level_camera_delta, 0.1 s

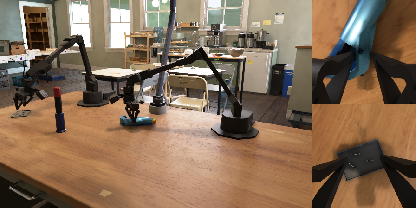R -764 403 1420, -42 90 4, 9 0 100, 63. L -116 420 1231, 2 100 -1, 34 -2 -94, 34. Camera 450, 0 26 96, 100 0 0

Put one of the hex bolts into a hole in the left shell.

R500500499502510501495 L501486500500500500500
